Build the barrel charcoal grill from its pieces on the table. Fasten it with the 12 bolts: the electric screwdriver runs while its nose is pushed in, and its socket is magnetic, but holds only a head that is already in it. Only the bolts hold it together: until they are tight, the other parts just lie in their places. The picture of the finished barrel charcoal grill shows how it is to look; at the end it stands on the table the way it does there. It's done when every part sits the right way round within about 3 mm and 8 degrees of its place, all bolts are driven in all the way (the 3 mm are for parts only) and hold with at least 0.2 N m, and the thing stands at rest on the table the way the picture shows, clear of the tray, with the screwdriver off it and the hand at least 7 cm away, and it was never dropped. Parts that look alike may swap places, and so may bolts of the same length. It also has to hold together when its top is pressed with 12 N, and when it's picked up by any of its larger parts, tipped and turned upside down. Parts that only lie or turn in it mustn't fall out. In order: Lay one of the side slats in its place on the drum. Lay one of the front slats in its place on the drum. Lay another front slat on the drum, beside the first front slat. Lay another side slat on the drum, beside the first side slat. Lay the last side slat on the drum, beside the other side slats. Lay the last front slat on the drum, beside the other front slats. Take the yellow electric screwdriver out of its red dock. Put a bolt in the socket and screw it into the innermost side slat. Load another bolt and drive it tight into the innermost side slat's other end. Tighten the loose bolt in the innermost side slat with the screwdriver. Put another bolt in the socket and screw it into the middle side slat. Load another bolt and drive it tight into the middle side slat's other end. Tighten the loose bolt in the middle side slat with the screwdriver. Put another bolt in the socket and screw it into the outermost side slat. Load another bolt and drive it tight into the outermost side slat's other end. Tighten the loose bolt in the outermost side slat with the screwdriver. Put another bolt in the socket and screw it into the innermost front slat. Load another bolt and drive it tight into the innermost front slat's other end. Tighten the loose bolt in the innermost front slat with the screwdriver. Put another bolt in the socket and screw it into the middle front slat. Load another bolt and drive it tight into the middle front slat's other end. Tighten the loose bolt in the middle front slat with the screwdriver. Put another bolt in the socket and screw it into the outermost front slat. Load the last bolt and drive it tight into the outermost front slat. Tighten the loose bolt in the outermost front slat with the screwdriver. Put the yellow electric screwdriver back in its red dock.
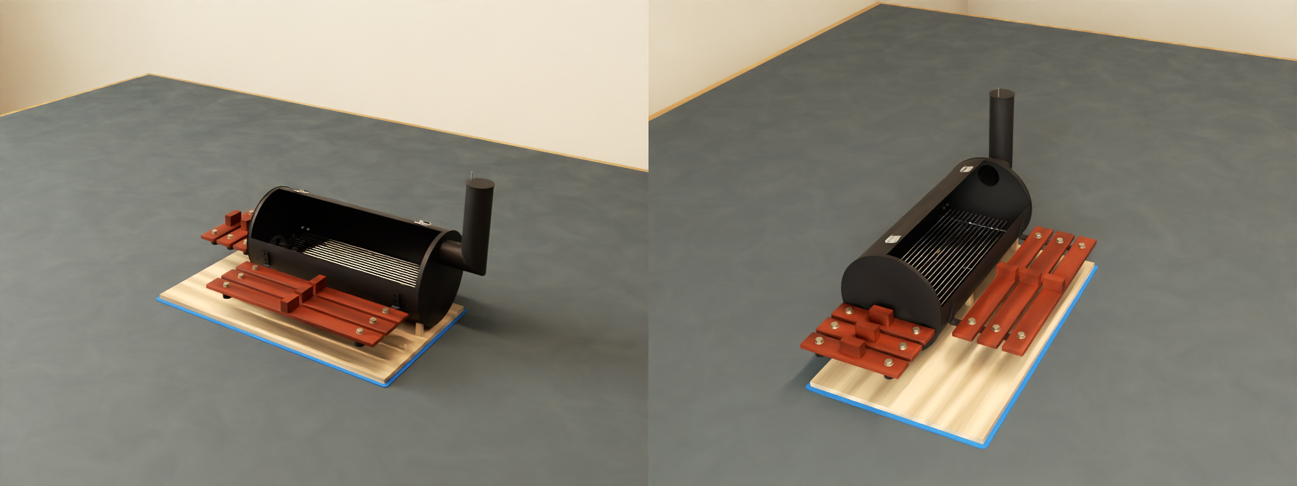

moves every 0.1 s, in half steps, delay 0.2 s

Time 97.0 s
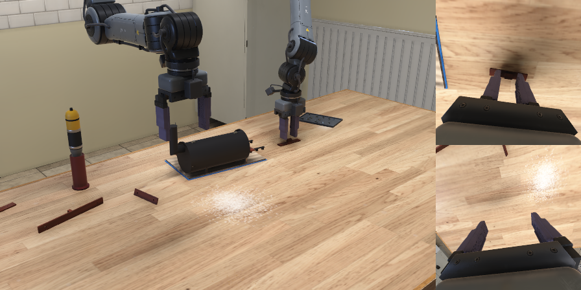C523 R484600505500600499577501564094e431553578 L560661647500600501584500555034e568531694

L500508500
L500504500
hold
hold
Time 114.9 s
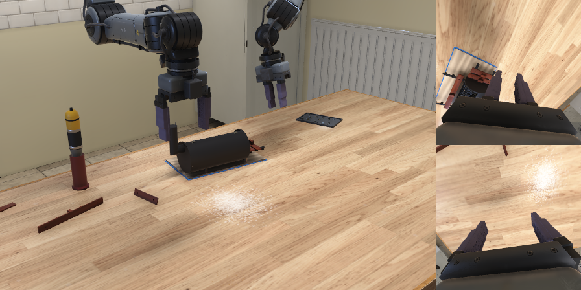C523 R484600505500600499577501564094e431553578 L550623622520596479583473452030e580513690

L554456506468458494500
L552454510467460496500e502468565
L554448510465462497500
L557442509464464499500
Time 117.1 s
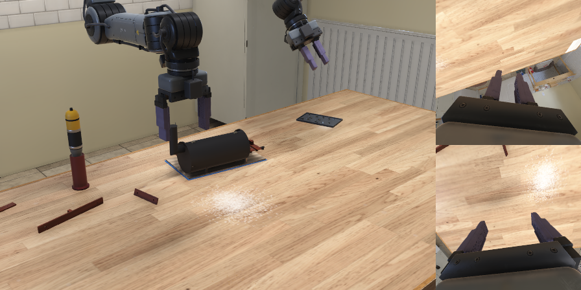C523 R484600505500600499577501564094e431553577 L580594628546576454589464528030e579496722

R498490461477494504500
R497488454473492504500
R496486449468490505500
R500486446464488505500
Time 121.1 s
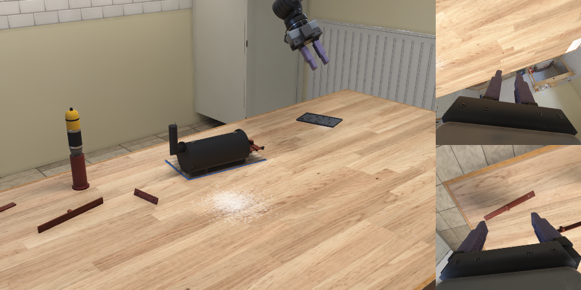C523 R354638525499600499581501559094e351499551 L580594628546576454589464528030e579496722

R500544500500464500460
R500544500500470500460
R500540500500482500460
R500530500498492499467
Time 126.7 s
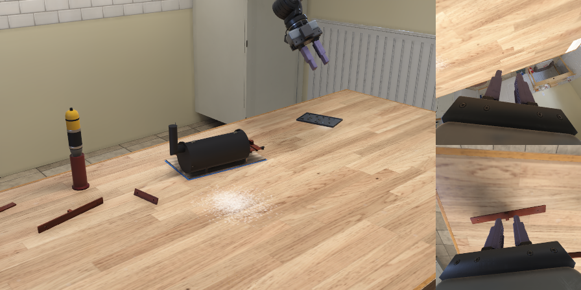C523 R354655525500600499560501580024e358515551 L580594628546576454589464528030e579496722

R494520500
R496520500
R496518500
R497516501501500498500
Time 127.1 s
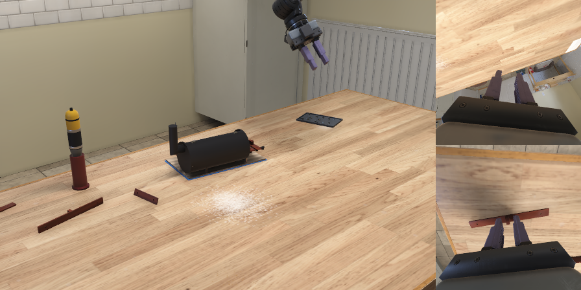C523 R352659525501600499560501580024e361520553 L580594628546576454589464528030e579496722

R498512499
R501506498
R501502498
hold
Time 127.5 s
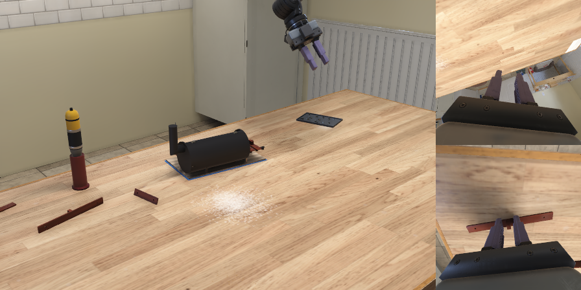C523 R352662525501600499560500580024e363523554 L580594628546576454589464528030e579496722

R500500500500500500476
hold
hold
hold
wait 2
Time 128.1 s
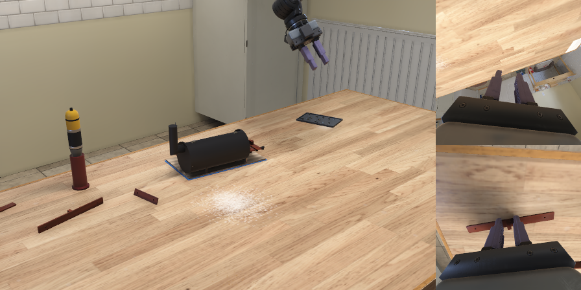C523 R352662525501600499560500580020e363523554 L580594628546576454589464528030e579496722

hold
hold
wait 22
R500498500
R500480500
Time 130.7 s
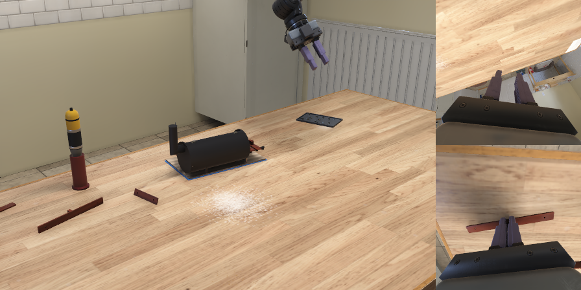C523 R352662525501600499560500580007e363523554 L580594628546576454589464528030e579496722

R501458503
R501446524
R504450555500502500500
R510464583
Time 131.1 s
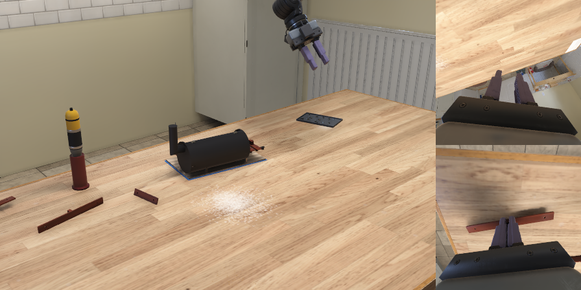C523 R352653529501600499560500580007e357514552 L580594628546576454589464528030e579496722

R518478595500504500500
R524488602
R529494602501504498500
R533496601501506498500
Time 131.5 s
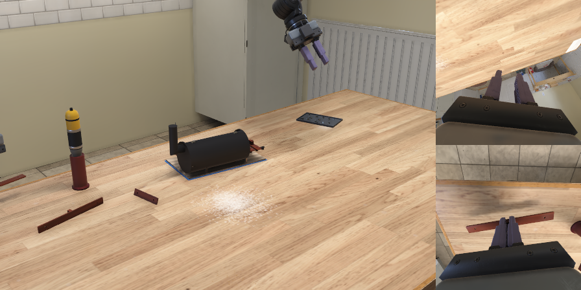C523 R357648550501600499562501578007e350504554 L580594628546576454589464528030e579496722

R536496600502506501500e499504504
R541498598502506501500
R548498592500508500500
R551498593500508500500
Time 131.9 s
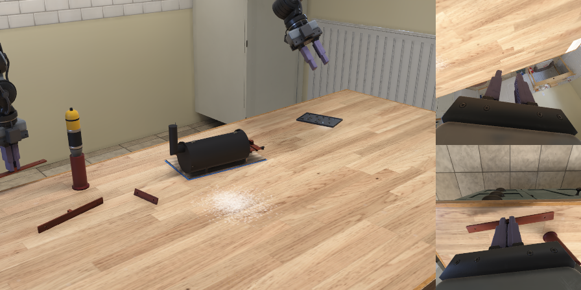C523 R364648569501600499566500575007e349505555 L580594628546576454589464528030e579496722

R556498588500506500500
R560498584500506500500
R565498581500508500500
R570498579500508500500e519546512
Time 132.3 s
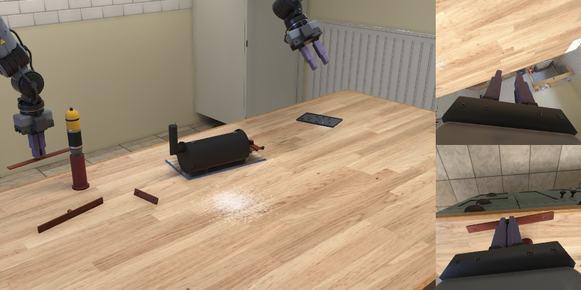C523 R378647591500600499570500571007e349511558 L580594628546576454589464528030e579496722

R577498573500508500500
R581496568500508500500
R580494566502508501500
R584494559502508501500
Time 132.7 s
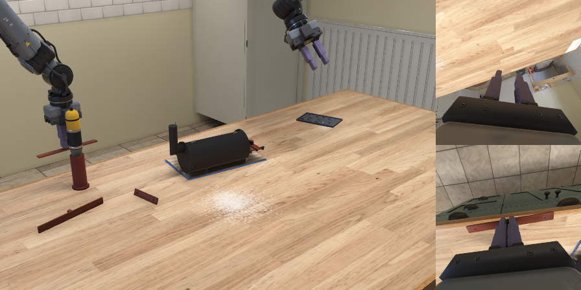C523 R394646608500600499575500566007e354522562 L580594628546576454589464528030e579496722

R590492555500508500500e538556519
R592492549500508500500
R596492544500508500500
R597490538500508500500
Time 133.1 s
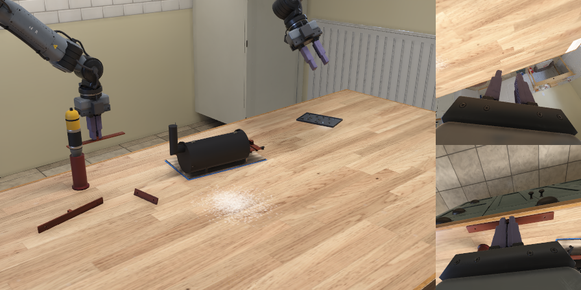C523 R414645619500600500579500561007e361534566 L580594628546576454589464528030e579496722

R599490532500506500500e544552536
R602490525502506501500
R604490519502506501500
R601490516500506500500
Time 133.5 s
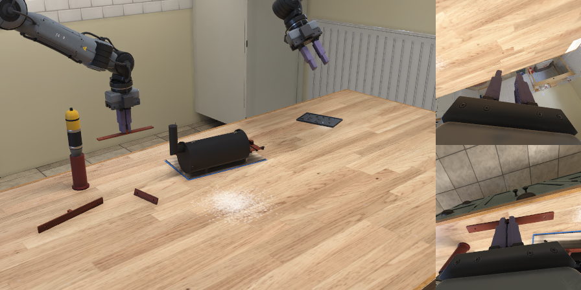C523 R434643625500600500582500558007e370546575 L580594628546576454589464528030e579496722

R601492510500508500500
R604494502500506500500
R606496499500506500500
R606500492
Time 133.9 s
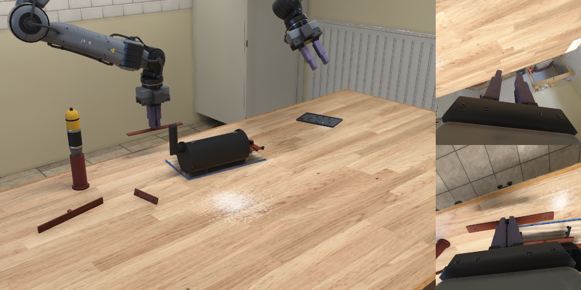C523 R457641628500600501584500554007e381556590 L580594628546576454589464528030e579496722

R605506485500504500500
R594516479e586518517
R576528476
R547532478
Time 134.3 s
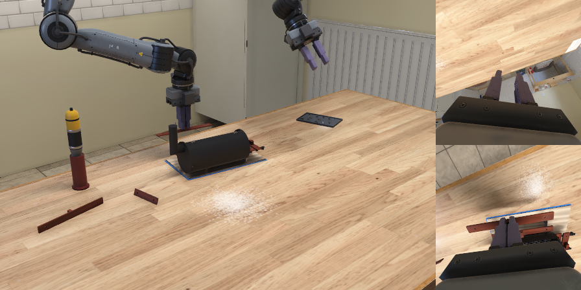C523 R479643625499600501586500551007e398561599 L580594628546576454589464528030e579496722

R520530488
R505522493
R501512496
hold
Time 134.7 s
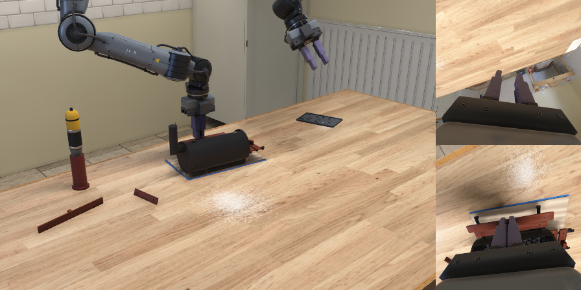C523 R486649622499600501586500551007e406562598 L580594628546576454589464528030e579496722

R500502500
hold
hold
hold
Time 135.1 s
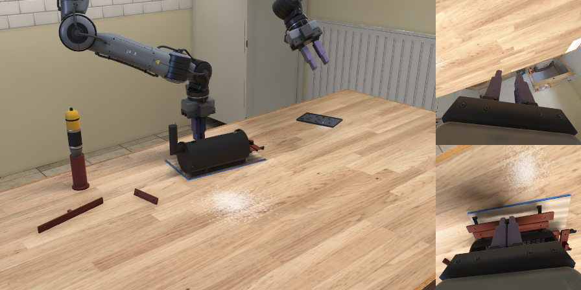C523 R486650622500600501586500551007e407562597 L580594628546576454589464528030e579496722

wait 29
R501502496
R500504494
R501508492
R500510494498500499500
R501510496
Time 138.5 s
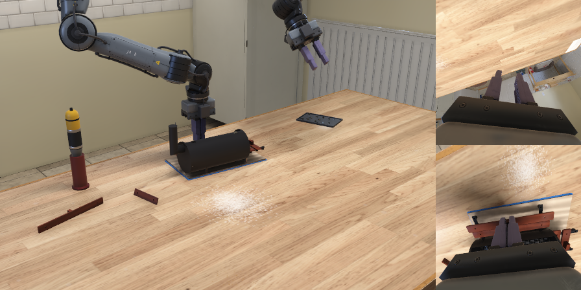C523 R486651621500600501586500551007e407562597 L580594628546576454589464528030e579496722

R501510498
R501508498
hold
R500502500
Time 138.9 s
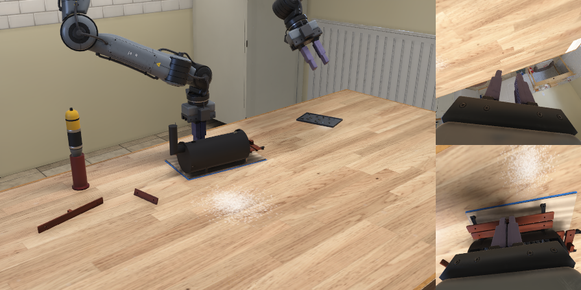C523 R486653620500600500586500551007e408562596 L580594628546576454589464528030e579496722

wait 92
R500500500500500500514
R500500500500500500513
hold
hold
hold
hold
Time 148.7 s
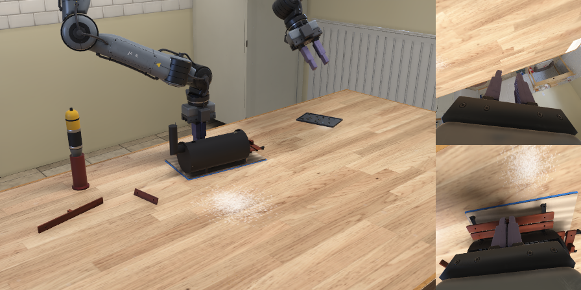C523 R486653620500600500586500551020e408562596 L580594628546576454589464528030e579496722

R500498500
R499480504
R497458507
R499438497500496500500
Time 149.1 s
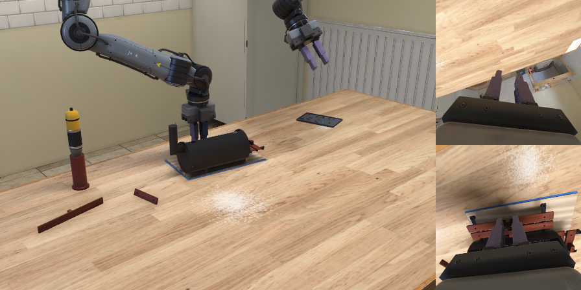C523 R486651620500600500586500551020e407562596 L580594628546576454589464528030e579496722

R506424479498490499500
R513426449497480497500
R517436423495470496500
R515450407493458495500
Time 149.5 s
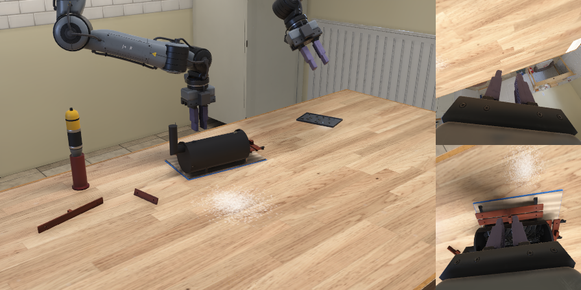C523 R488634613502600499580499561020e402562600 L580594628546576454589464528030e579496722

R510462403491450494504
R505472405489448496500e508494464
R501478410489448496500
R495484414489446496500
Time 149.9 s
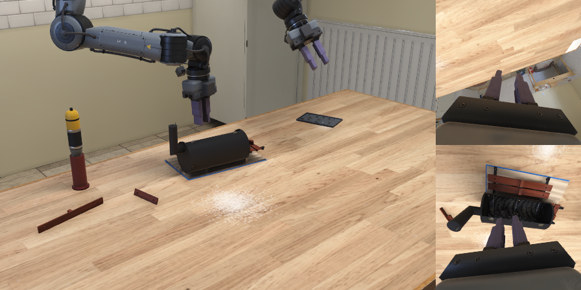C523 R489627595507600494556501583020e402562597 L580594628546576454589464528030e579496722

R488488422487446495506
R484490427486448497500
R483492429486448499497
R480494432486448499500
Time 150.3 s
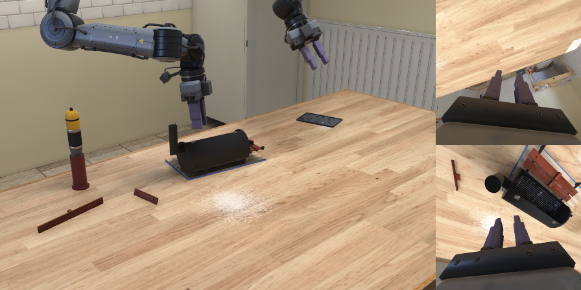C523 R487624577514598489518509598026e399557581 L580594628546576454589464528030e579496722

R474494434486448499500
R470496439483448500507
R469496443483448500500
R465498446483448500500
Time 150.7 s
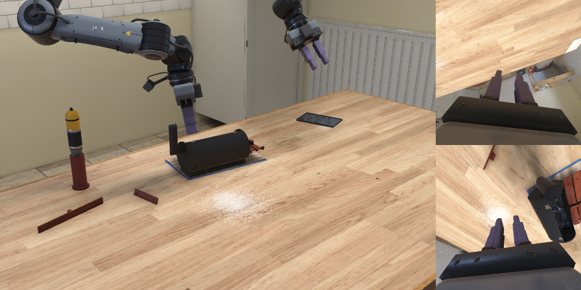C523 R482623562520597484478521595023e391547564 L580594628545576454589464528030e579496722

R463498447482448502500
R460500450480450503500
R459502452480450503504
R456502455480450503500
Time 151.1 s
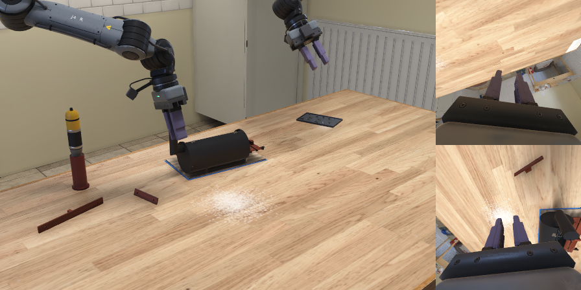C523 R473622550526594479444532576023e381536554 L580594628546576454589464528030e579496722

R451502455477450504497
R447504460475450503500
R445506465476450506500
R442508467476450508507
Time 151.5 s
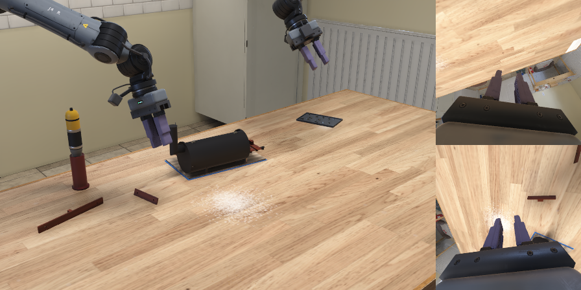C523 R463623540533591475419541543027e371525549 L580594628546576454589464528030e579496722

R440508468474452507500
R436510473474452507500
R433514478473452509500
R431516479471454508500
